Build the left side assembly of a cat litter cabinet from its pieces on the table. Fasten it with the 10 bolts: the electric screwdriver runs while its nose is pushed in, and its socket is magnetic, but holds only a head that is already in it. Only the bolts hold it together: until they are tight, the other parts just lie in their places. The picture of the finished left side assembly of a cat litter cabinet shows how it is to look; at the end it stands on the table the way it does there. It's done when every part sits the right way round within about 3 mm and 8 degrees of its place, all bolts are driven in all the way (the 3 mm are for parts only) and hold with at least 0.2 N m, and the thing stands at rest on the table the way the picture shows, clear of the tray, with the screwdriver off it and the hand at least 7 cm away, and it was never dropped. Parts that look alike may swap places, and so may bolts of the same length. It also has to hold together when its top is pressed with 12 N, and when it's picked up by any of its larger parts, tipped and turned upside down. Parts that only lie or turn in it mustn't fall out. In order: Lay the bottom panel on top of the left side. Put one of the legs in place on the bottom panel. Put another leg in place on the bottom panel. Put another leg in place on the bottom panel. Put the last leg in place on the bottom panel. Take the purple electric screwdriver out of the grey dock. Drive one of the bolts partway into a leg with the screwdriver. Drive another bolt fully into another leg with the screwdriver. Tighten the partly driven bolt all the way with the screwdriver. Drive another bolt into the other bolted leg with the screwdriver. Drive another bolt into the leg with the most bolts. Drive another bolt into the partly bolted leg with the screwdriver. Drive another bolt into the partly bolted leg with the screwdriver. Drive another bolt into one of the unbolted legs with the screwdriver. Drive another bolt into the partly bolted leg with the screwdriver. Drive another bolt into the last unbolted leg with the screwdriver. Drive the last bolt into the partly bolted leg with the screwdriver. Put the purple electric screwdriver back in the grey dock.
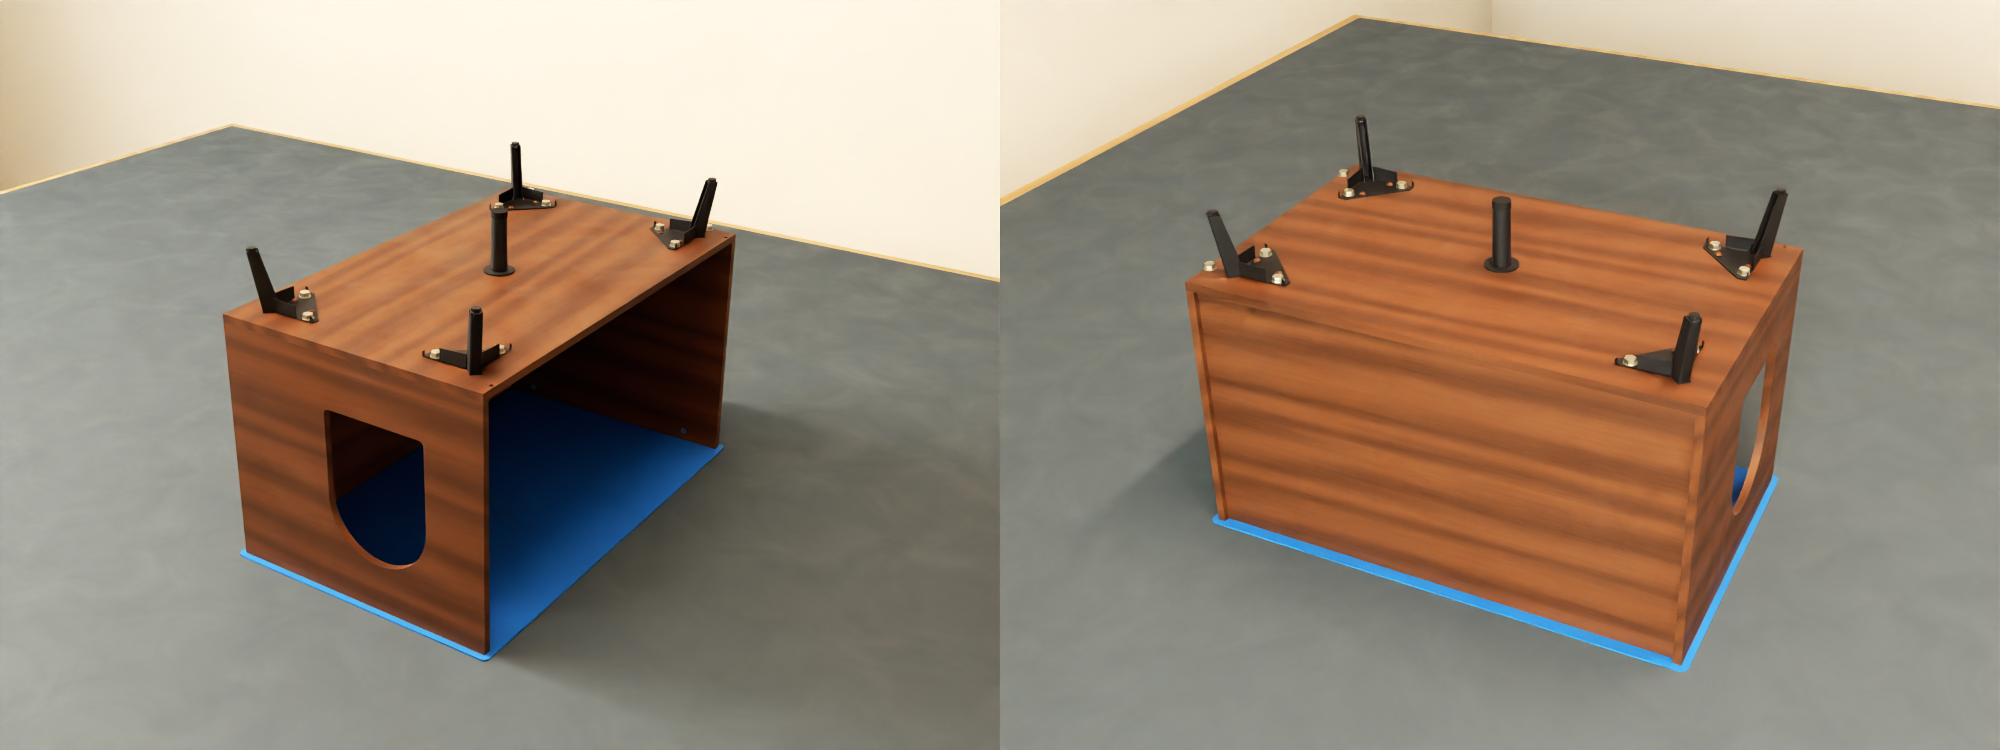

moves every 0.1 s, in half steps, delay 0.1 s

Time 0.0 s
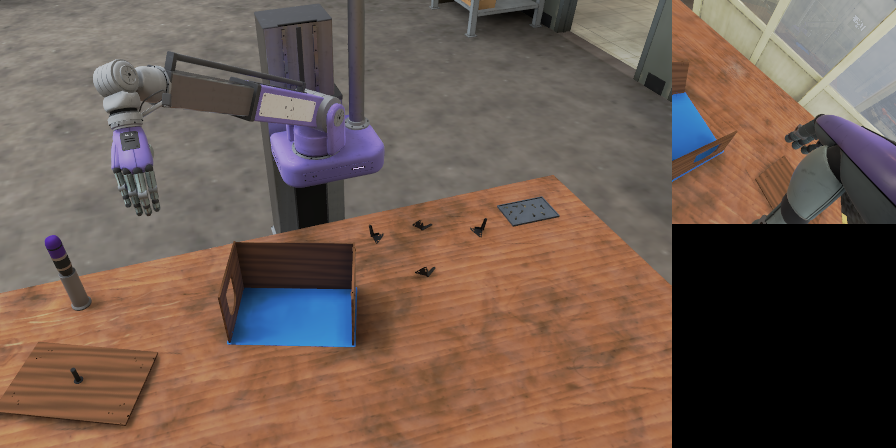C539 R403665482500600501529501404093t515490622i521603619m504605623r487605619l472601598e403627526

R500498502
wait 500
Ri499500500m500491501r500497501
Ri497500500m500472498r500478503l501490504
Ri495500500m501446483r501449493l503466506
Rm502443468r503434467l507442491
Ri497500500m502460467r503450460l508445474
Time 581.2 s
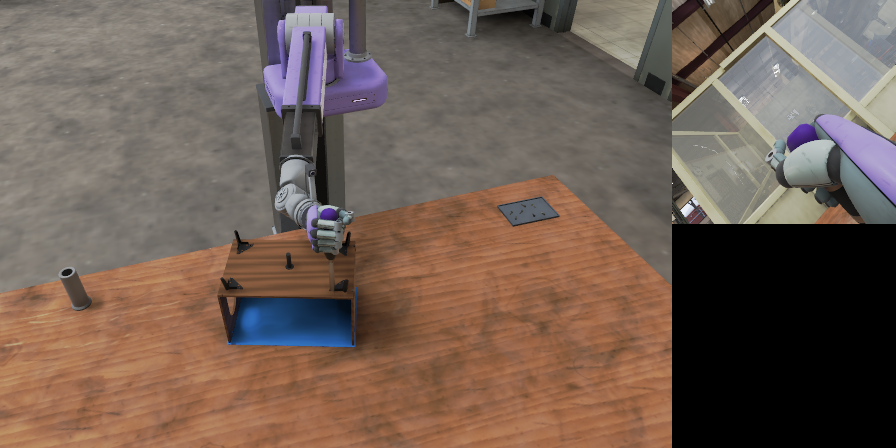C539 R508666451591489460458473413000t536565602i519531574m506529574r491526570l480527570e475677519

hold
hold
Rm500500499r500503484
Rm501500499
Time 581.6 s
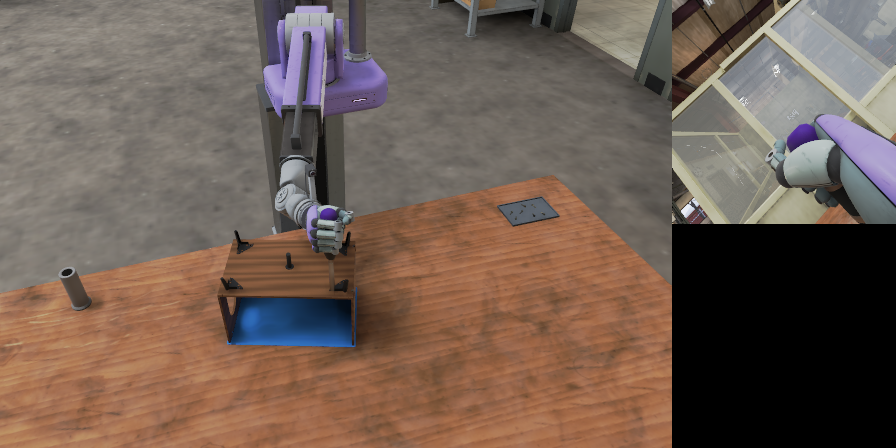C539 R508666451591489460458473413000t536565602i519531574m505529574r491526570l480527570e475677519

hold
hold
hold
hold
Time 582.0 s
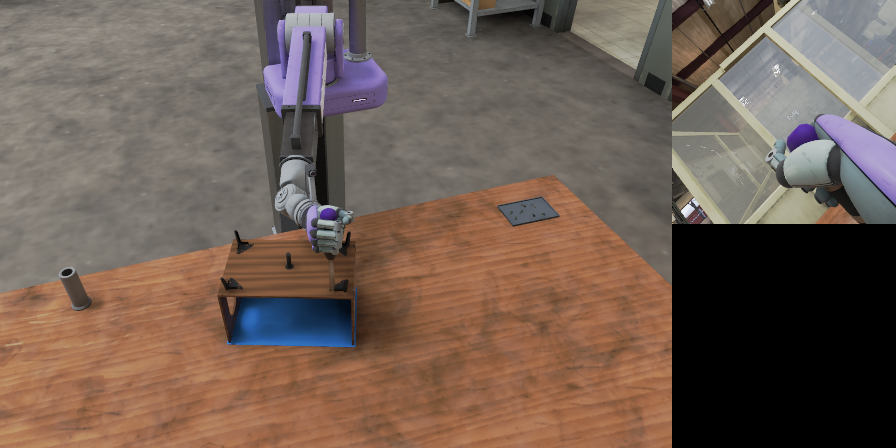C539 R508666451591489460458473413000t536565602i519531574m506529574r492526570l480527570e475677519

R494498500502500498500
R488498501502500494500
R474498497503500486500t499505497
R462496494505500478500
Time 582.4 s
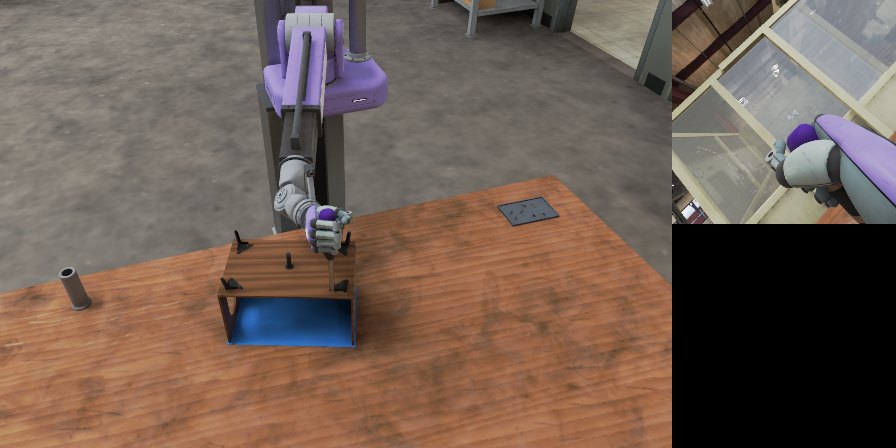C539 R506666450590486460457475413000t536565602i519531574m506529574r492526570l480527570e473677518

R451498491506502472500
R449502489508502469500
R447504487508500469500
R443504487508500467500l502500482
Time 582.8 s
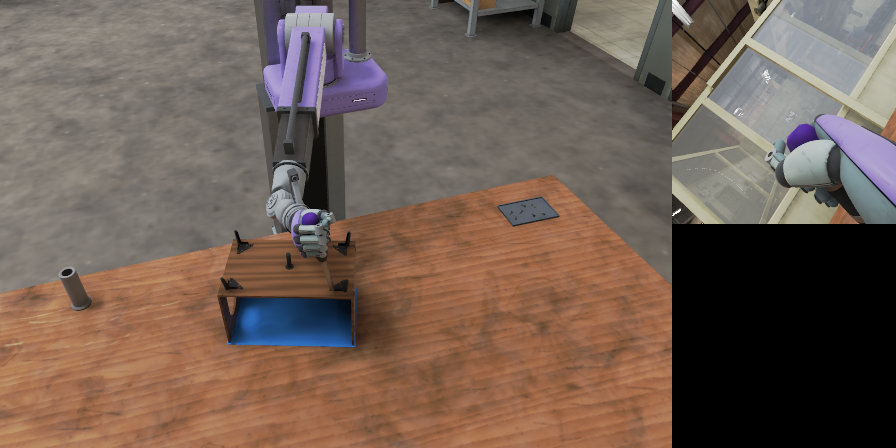C539 R497665448586470458453488412000t537565602i519531573m506529574r492526570l480527570e469680517

R447506491506500470500i501500489
R454508493505502474500
R464508494505502478500l503500482
R472506496503500482500
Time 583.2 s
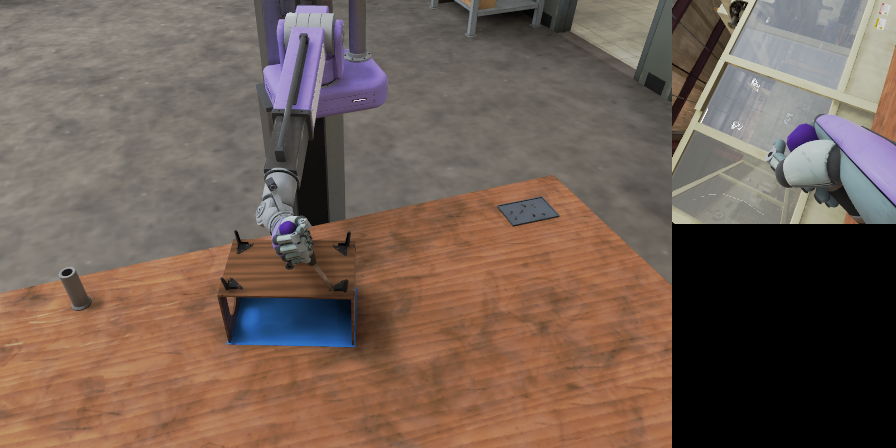C539 R486666446578455457452502412000t537565602i519532573m506529574r492526570l480527570e465684515

R482500499501500490500m500501499
R492494500t497504498
R498486502
R500482502
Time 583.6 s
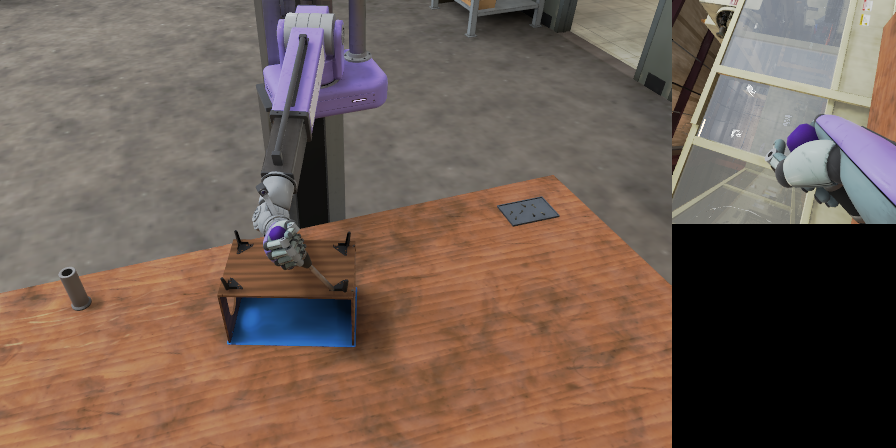C539 R483666445575450456452506412000t537565602i519532574m506529574r492526570l480527569e464684515

R500486502
R500492502500500500500m500500499
Ri500499489
hold
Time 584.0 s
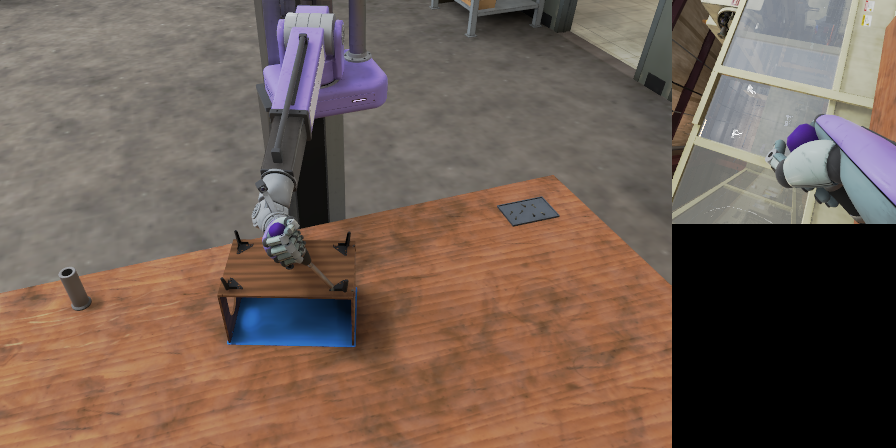C539 R483664445575450456452506412000t536565602i519532574m506529574r492526569l480527569e464683515

Rm500499499
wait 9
Ri501499488
hold
Rt498505497
hold
hold
hold
hold
Ri501498488m499500499
hold
hold
hold
hold
Rm501501499
hold
hold
hold
Rm500500499
hold
hold
hold
Rm500499499
hold
hold
hold
Rl504500482
Ri501499488
hold
Rl503500482
hold
hold
hold
hold
Rm500500499
hold
hold
hold
hold
Rm500501498
hold
hold
hold
hold
hold
hold
Rm501500499l503500482
hold
hold
Rm500499499
hold
hold
hold
hold
hold
hold
Rm499500499
hold
hold
hold
hold
hold
Rt498506497
Rm501500499
hold
hold
hold
hold
hold
hold
Rm500501499
hold
Rt498506496
hold
hold
hold
Rm500500499
hold
hold
hold
Rm499499499
Rl502500483
hold
hold
Rl503500483
Rt498505497m501500499
hold
hold
hold
Rl503500482
hold
Rm500500498
hold
hold
hold
Ri501500488
Rm500500499
Rl504500482
hold
hold
Rl503500482
hold
Ri501499488
hold
R500492502
R500482502
R498472504502500498500
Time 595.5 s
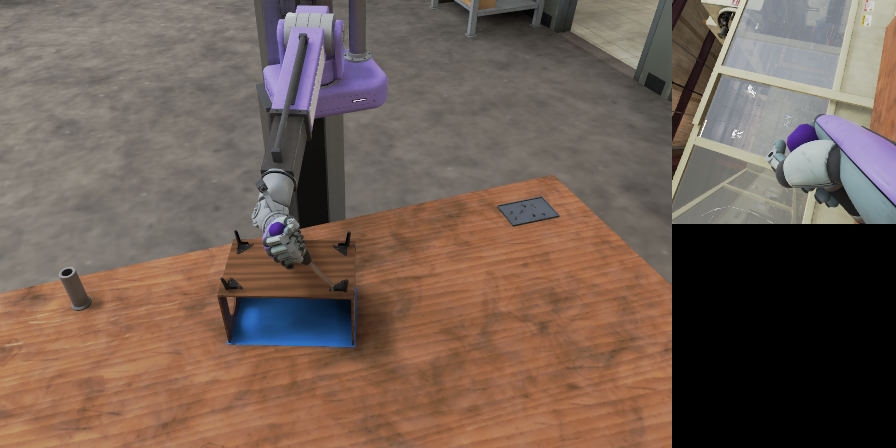C539 R483663445575450456452506412000t536565602i519532573m506529574r492526569l480527569e464682515

R498472506506500496500
R498482508510500491500
R502498508515502485500
R504512508519502479500
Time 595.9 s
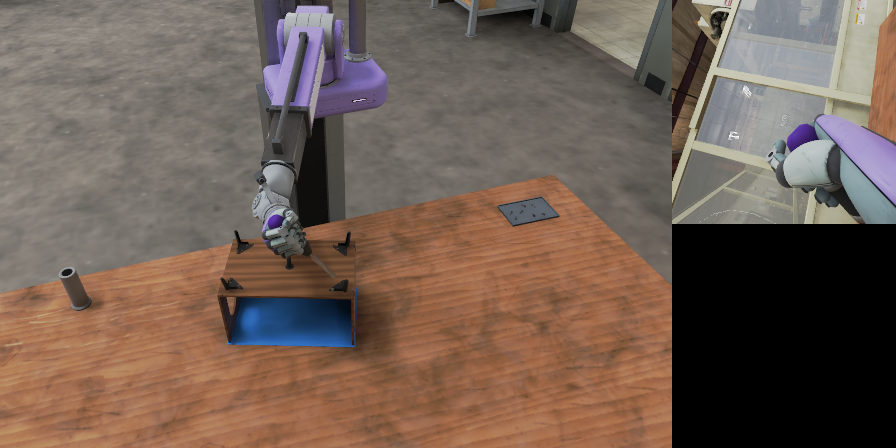C539 R483660446571448453453514413000t536565602i519532573m506529574r492526569l480527569e465678518

R507520510523502475500
R509524510523502475500
R509524510525502475500l503500483
R509526510525502475500
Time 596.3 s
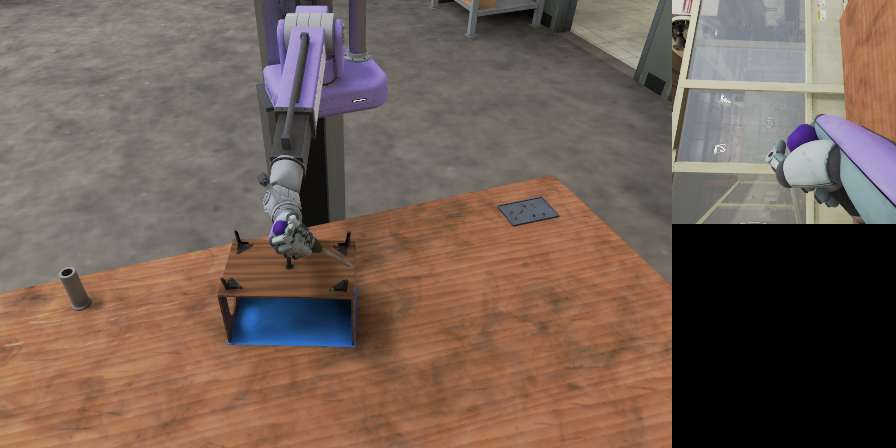C539 R484665447561444443456536418000t536565602i519532573m506529574r492526569l480527569e470679523

R509526512525502475500
R509528510525504475500
R509528510524504473500
R511526509523504475500
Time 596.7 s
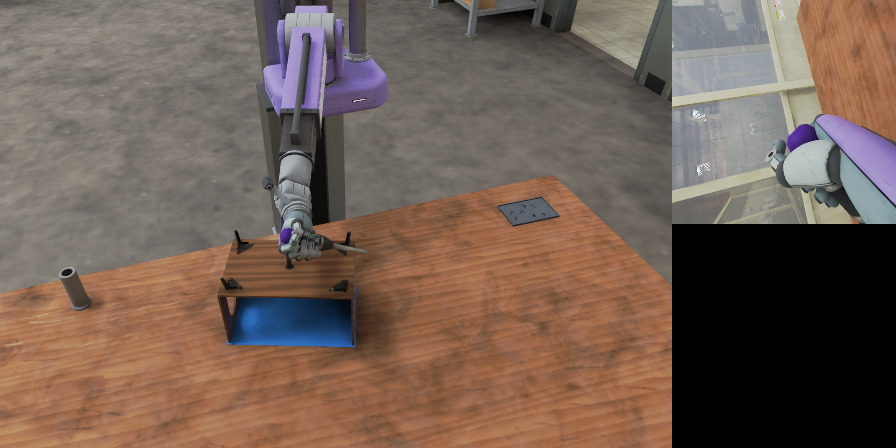C539 R485671448549444433464557426000t536565602i519532573m506529574r492526569l480527570e475678527

R511524509523504475500
R511522509519504479500
R511520509513504485500
R508516508510502491500m499501499
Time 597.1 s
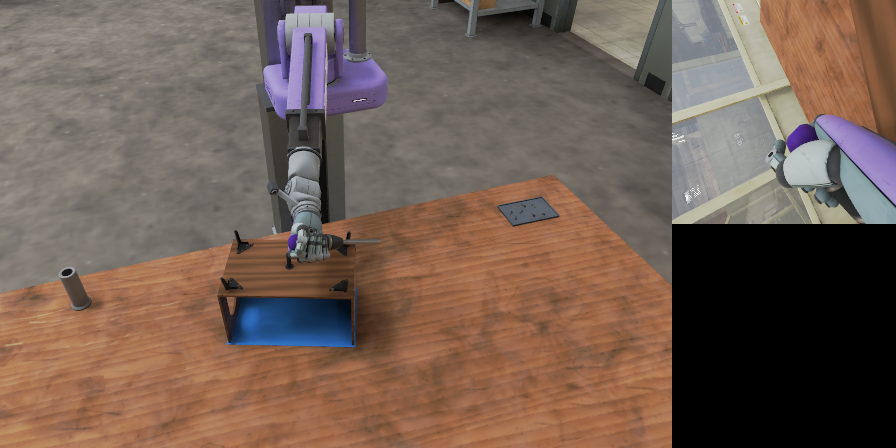C539 R487677450539446425471570435000t536565602i519532573m506529574r492526569l480527570e479678531

R504508504
R500500502
hold
Rt498504498m500500499
hold
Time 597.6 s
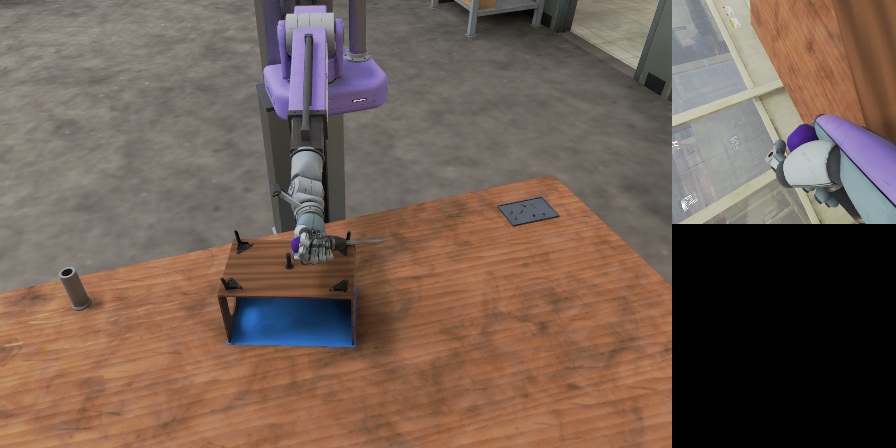C539 R487678450538447424472572436000t536565602i519532573m505529574r492526569l480527570e480679531

hold
Rm501499499
hold
hold
hold
Rt498505497
hold
hold
Rl502500483
hold
hold
Rm500500499l503500483
hold
hold
hold
Ri500498489
Rl503500482
hold
hold
hold
hold
Ri501499488
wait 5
Rm499501499
hold
hold
Rm500500499
hold
Rl504500482
hold
Rm501500499
Rl503500482
R504502506
R513506511500498500500
R525506519496494502500m500499499
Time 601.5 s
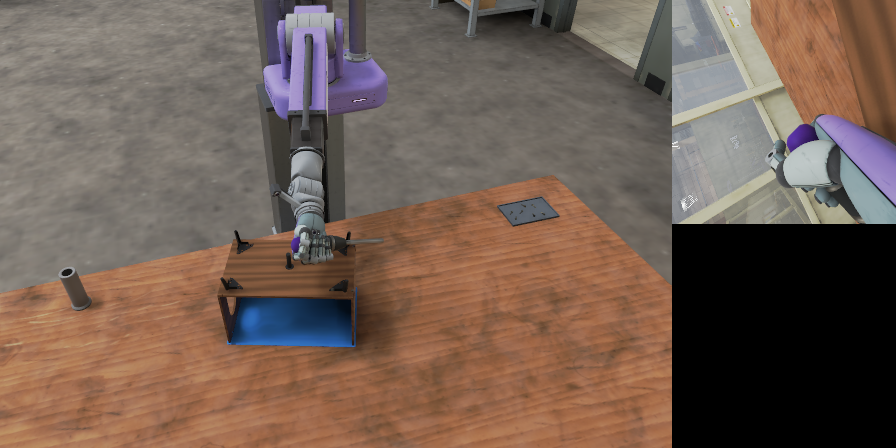C539 R488678450538447424472572436000t536565602i519531574m506529574r492526569l480527569e480679531

R538504526494490502500
R552502535492488504500
R562502543490484507500
R571500550486480509500
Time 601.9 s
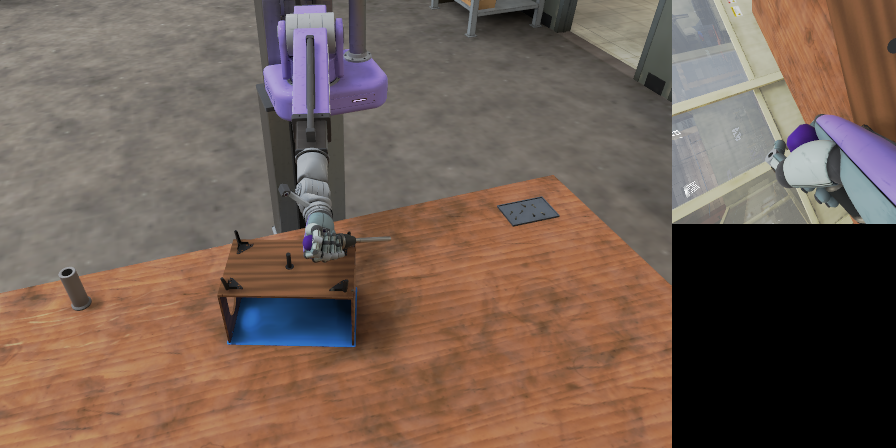C539 R497680457544445430475568431000t536565602i519531574m506529574r492526569l480527569e485683537

R575498556484478509500
R580498562484478509500
R582496568482476509500
R578498568482476507500
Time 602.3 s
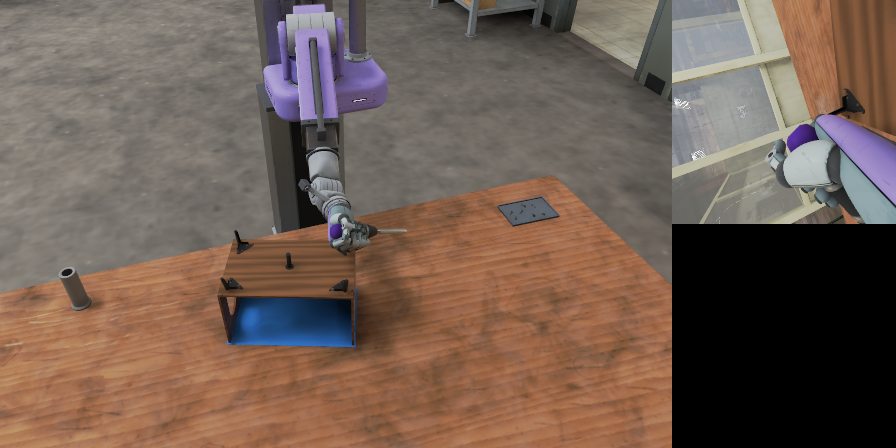C539 R513680469557441443482558421000t536565602i519531574m506529574r492526569l480527569e491686545

R574498568482476507500
R574500568482476509500l503500483
R574498568482476509500
R576498568482474509500m499500499
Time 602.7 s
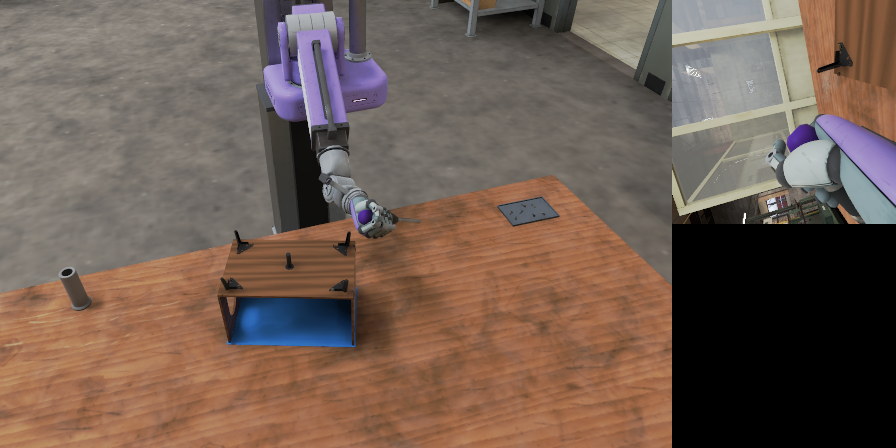C539 R530680483568438461492547412000t536565602i519531574m506529574r492526569l480527569e497690552

R574496566482474507500
R578498566482474507500
R580502566482474509500
R580506564480474509500m500501498
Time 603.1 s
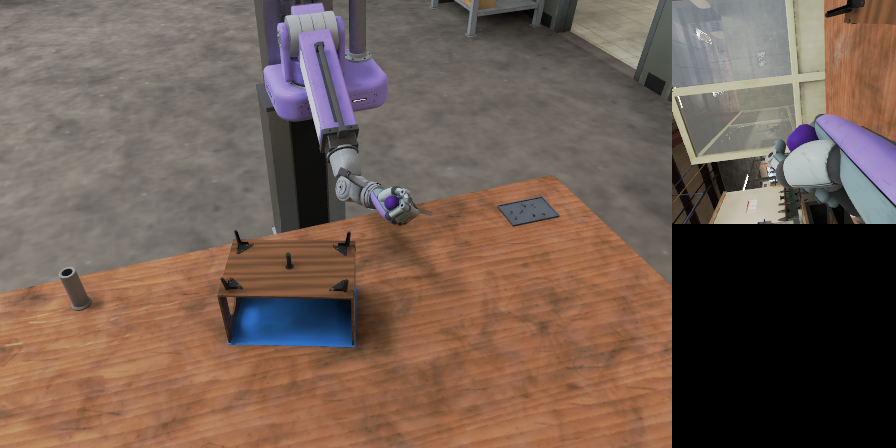C539 R546680498576437481506536407000t536565602i519531574m505529574r492526569l480527569e504692557

R582508564480474509500
R582510564480474509500m501501499
R580508562482474507500
R578506564480474507500i502499488
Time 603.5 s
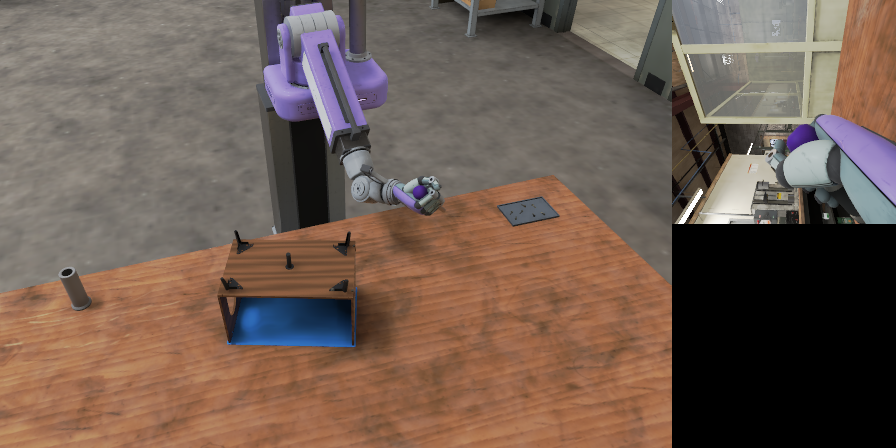C539 R563682512580441502520524405000t536565602i519531574m505529574r492526569l480527569e512696559

R578506566480474507500m500500499
R574508570480474507500
R572508572480474507500i501499488
R572510572480474505500
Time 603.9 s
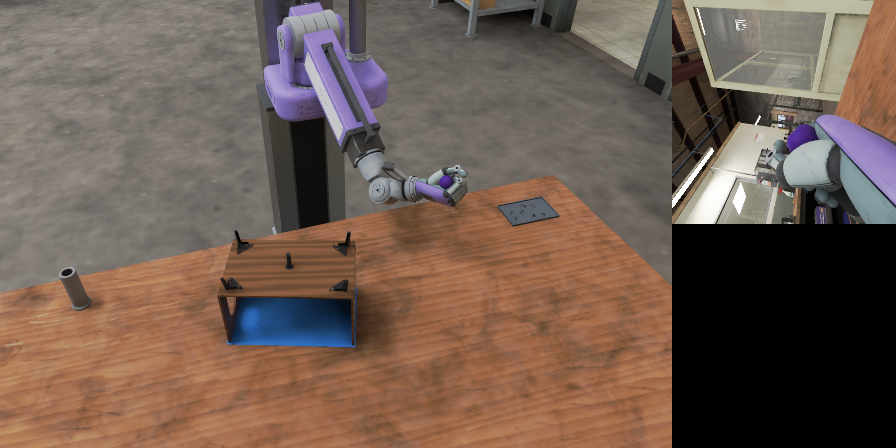C539 R579684526580445524536512408000t536565602i519531574m506529574r492526569l480527569e522699561

R572512572478474505500
R570514572478474505500m500499499
R570514572478474505500
R572514568478474505500
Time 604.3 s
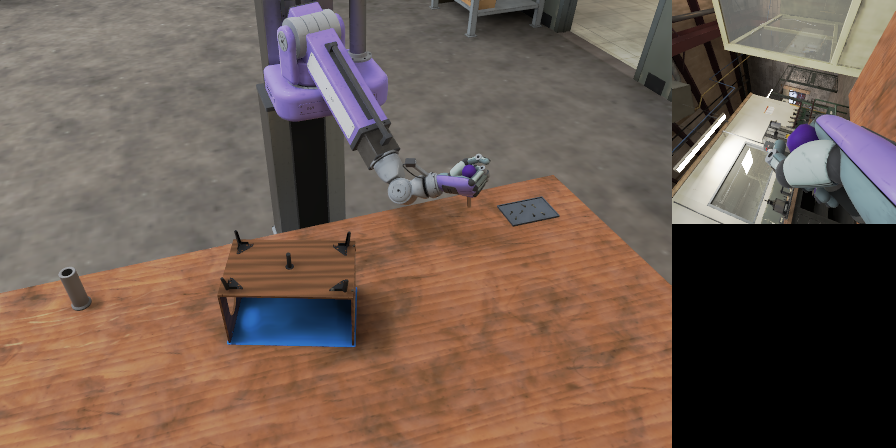C539 R594687542575452545552500414000t536565602i519531574m505529574r492526569l480527569e533702563

R572512566478474505500
R574512568478474505500
R572510566478476505500
R574510566478474505500
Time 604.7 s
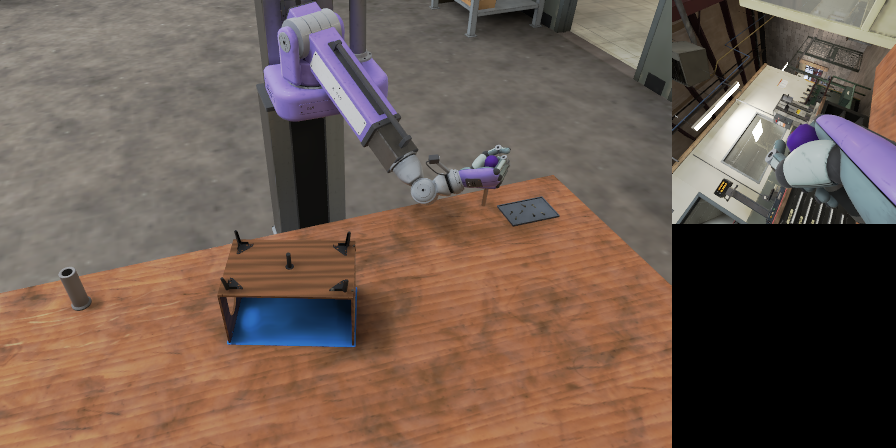C539 R609691557567462564566490426000t536565602i519531574m505529574r492526569l480527569e546704563

R574510566478474503500
R574512564478474503500i500500488
R572512566478476503500t498506497
R570510564478478503500
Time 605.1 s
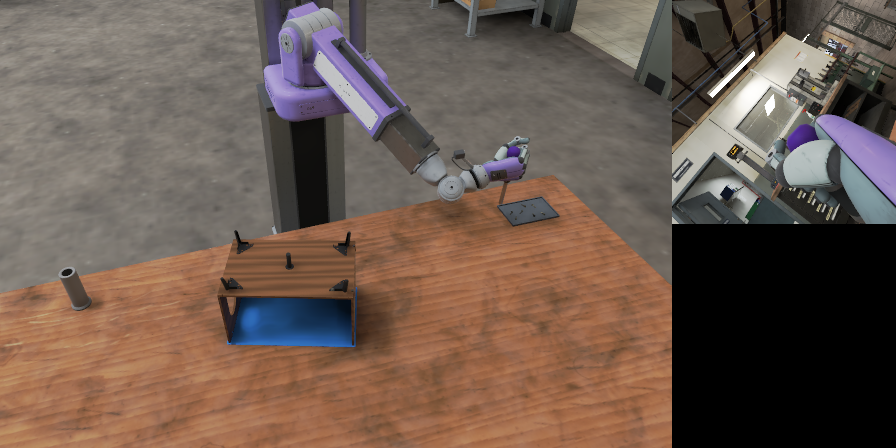C539 R624694571554473580578481441000t536565602i519531573m505529574r492526569l480527569e562704564

R564510563478478503500
R557514557480480501500m500500499
R549516547484484501500i501499488
R534516534488488501500
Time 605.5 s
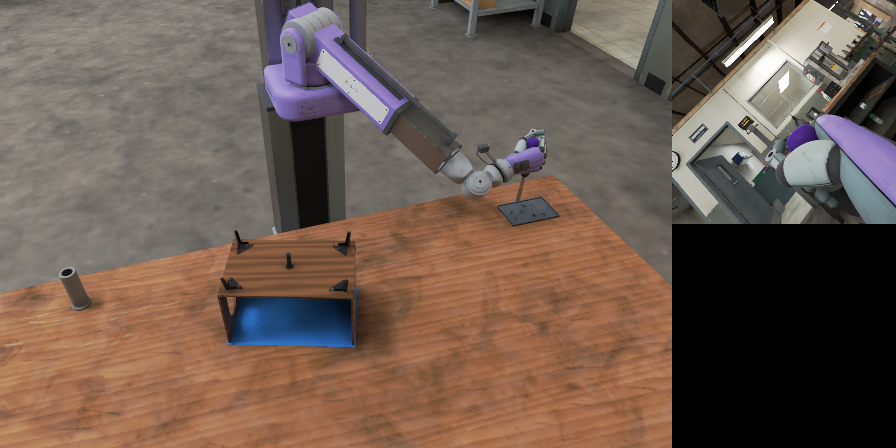C539 R636698584541485590586475456000t536565602i519532573m505529574r492526569l480527569e576705565

R521518525492492500500
R509518514m500501498
R502516506496500502500
R498510500
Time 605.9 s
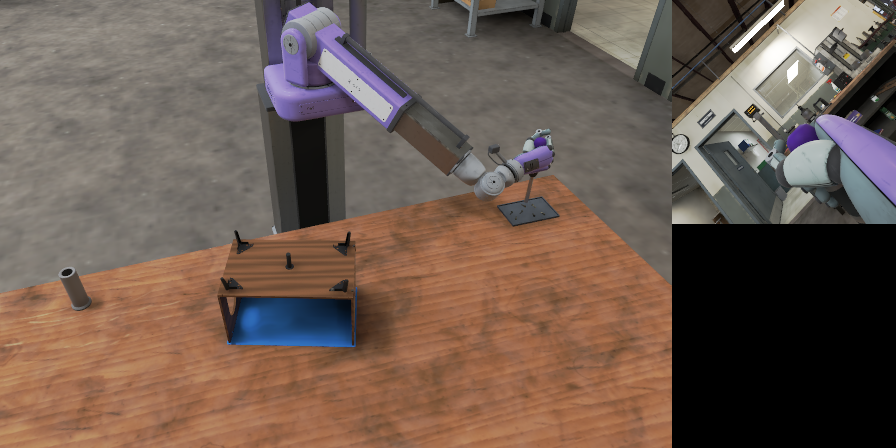C539 R640702588537488592588473461000t536565602i519532573m505529574r492526569l480527569e580708566

Rt498505497
hold
hold
R498496500496500500500m501500499
hold
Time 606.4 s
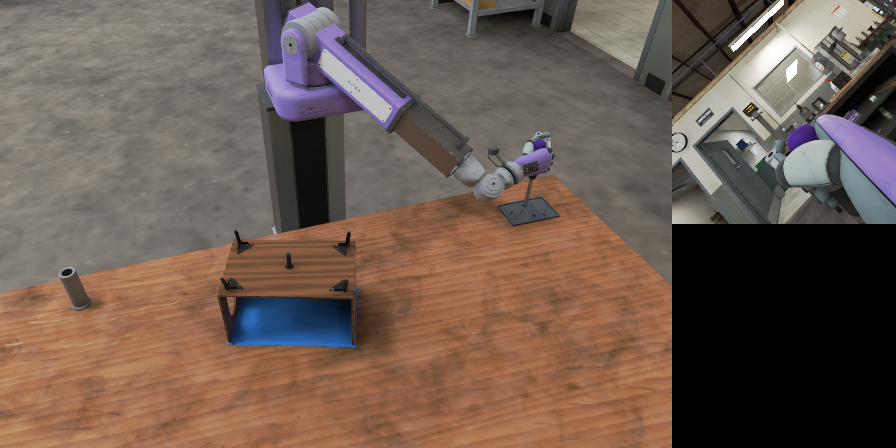C539 R640703588537489592588473461000t536565602i519532573m505529574r492526569l480527569e580708566

hold
hold
hold
Rm500499499
Rt497505496
Ri501499489r500503484
Rm499500499
hold
Rt498504498
hold
hold
hold
Rt498504498
hold
hold
hold
Rt498504498m501500499
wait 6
Rm500501499
hold
R498498502
R496498504
R496500504
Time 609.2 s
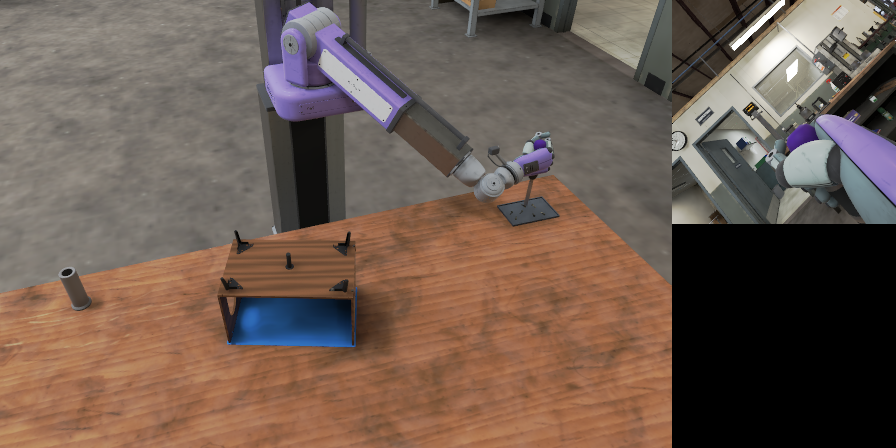C539 R640704588537490592588473462000t536565601i519532573m506529574r492526569l480527569e580708566

R496500504i501498489m499500499
R496502504
hold
hold
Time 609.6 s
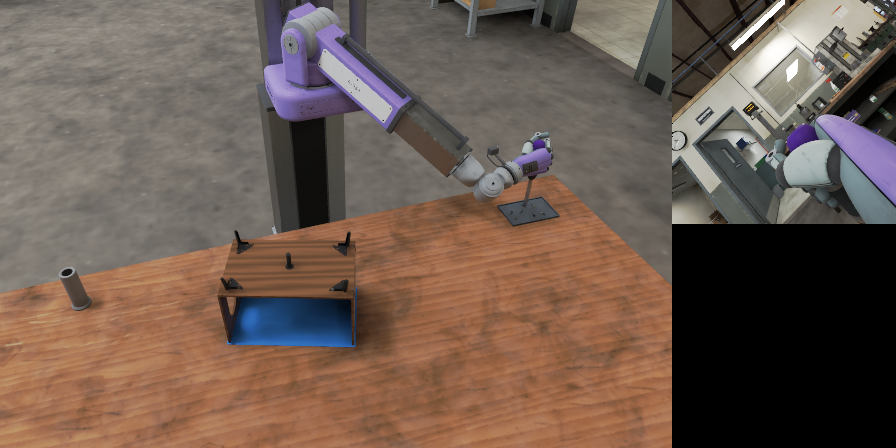C539 R640704589537490592588473462000t536565601i519531574m505529574r492526569l480527569e579709567

R498498502
Rt499504498m500499499
hold
R498498500m501499499
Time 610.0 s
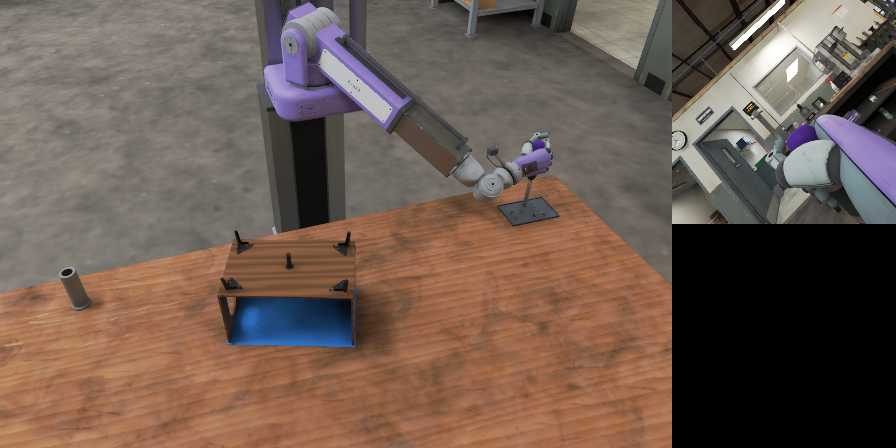C539 R640705589537490592588473462000t536565602i519531574m505529574r492526569l480527569e579709567

Rl502500483
Ri501499489
Rm500500499
R500498502l503500483
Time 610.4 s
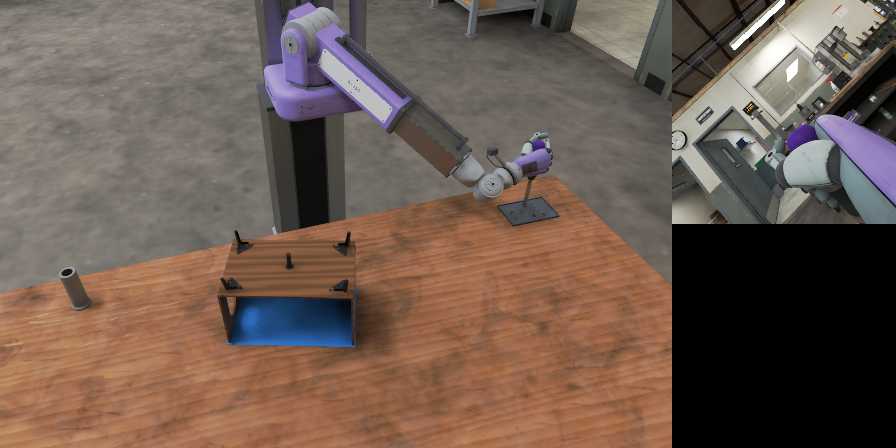C539 R640705589537490592588473462000t537565602i519531574m506528574r492526569l479527569e579709567

hold
R498496500
hold
hold
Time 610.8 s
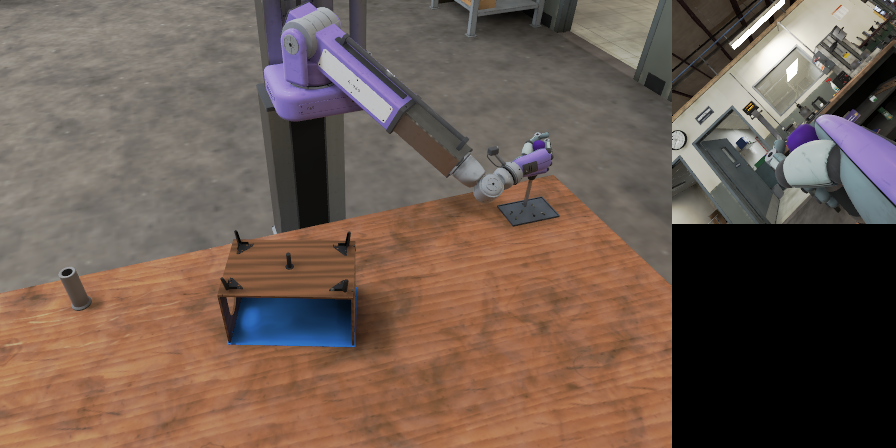C539 R640705589537490592588473462000t537565602i519531574m506528574r492526569l480527569e579709567

Rt498504498m500501499
hold
hold
Rl503500483
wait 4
R498498500
R496500500m500500498l504500482
R492500500500496500500t497505497
